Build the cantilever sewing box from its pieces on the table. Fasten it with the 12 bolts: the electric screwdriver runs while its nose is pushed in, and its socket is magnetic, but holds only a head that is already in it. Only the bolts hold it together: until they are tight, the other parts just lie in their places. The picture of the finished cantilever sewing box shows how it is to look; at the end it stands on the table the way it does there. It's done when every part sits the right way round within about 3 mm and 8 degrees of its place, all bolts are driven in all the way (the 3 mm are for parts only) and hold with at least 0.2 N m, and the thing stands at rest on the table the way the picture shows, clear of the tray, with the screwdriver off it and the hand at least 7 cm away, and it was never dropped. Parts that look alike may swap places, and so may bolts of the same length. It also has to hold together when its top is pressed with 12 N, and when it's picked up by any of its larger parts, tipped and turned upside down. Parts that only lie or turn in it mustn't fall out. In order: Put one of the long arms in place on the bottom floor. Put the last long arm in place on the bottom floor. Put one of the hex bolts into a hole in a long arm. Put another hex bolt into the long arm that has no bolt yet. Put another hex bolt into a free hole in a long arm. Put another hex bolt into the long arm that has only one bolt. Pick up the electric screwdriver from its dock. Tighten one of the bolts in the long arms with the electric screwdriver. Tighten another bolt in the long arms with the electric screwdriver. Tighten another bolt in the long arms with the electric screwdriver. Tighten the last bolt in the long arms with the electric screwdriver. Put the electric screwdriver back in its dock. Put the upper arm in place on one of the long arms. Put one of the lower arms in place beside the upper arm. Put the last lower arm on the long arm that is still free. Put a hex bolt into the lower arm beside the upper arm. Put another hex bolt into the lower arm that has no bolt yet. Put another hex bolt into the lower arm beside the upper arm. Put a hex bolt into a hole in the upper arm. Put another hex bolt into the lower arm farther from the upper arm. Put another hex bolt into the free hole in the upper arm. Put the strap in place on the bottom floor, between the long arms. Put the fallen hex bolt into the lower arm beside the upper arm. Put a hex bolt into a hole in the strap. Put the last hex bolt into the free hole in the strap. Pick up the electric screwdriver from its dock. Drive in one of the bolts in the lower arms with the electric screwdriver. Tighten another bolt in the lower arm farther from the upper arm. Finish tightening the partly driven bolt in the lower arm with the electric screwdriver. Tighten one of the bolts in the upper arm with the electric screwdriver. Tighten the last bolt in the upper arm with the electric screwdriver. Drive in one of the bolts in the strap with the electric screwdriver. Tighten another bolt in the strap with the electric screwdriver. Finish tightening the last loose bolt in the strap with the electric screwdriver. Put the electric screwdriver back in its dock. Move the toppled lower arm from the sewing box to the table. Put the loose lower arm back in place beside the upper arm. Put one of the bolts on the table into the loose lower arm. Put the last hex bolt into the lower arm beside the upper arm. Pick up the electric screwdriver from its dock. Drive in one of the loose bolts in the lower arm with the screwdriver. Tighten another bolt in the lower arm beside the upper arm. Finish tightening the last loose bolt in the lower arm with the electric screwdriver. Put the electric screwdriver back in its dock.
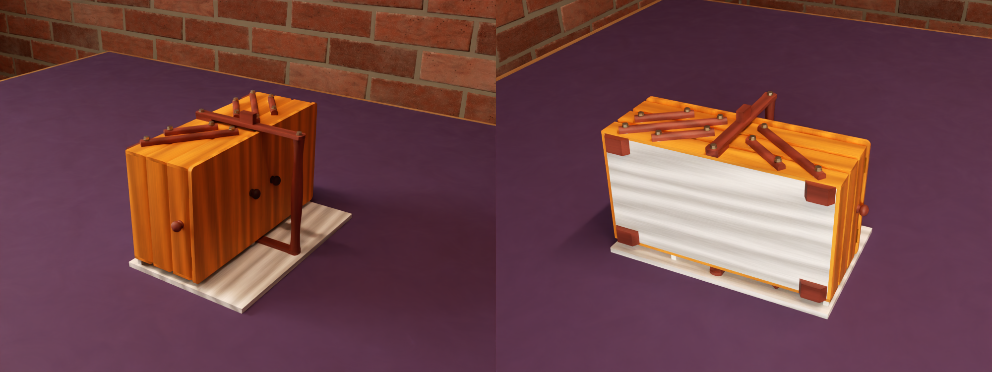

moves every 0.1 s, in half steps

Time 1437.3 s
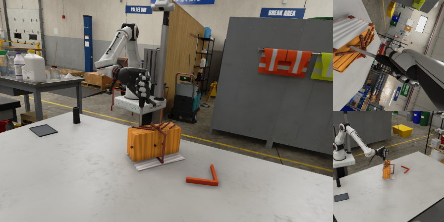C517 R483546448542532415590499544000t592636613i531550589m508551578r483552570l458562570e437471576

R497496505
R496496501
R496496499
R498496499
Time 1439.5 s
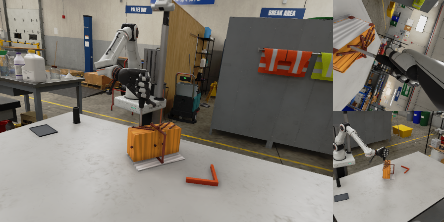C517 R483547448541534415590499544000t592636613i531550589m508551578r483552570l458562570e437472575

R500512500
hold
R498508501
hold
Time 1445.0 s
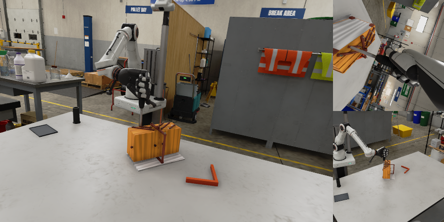C517 R483548448542533415590499544000t592636613i531550589m508551579r483552569l458562570e437472576

hold
hold
hold
hold
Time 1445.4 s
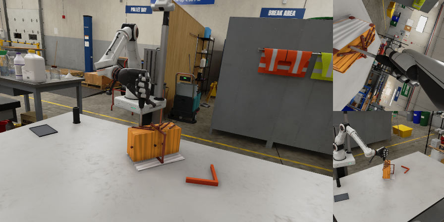C517 R483548448542533415590499544000t592636613i531550589m508551579r483552569l458562570e437472576

hold
hold
R499494504
R499480504
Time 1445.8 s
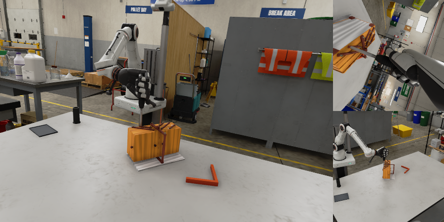C517 R483548448542533415590499544000t592636613i531550589m508551579r483552569l458562570e437472576

R499466504
R499468504
hold
hold
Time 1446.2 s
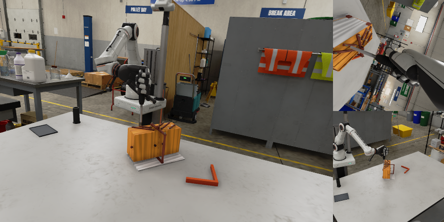C517 R483543448542532415590499544000t592636613i531550589m508551579r483552569l458562570e437471578

hold
hold
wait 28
R503492503
R512486503
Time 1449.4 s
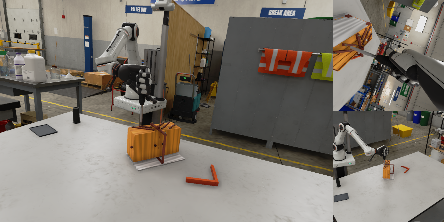C517 R484543448542532415590499544000t592636613i531550589m508551579r483552569l458562570e438471578

R524484502
R533490500
R535498499
R533504500
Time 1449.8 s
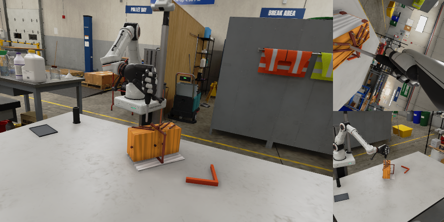C517 R491542447541533415590499544000t592636613i531550589m508551579r483552569l458562570e440470578

R526506503
R519504505
R512500503
hold
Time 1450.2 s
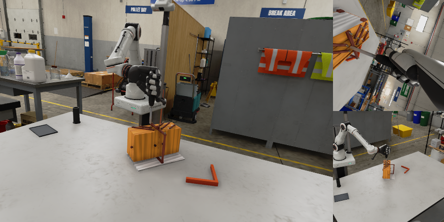C517 R495543447541532415590499543000t592636613i531550589m508551579r483552569l458562570e441471577

hold
hold
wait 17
R499500502
R499504502
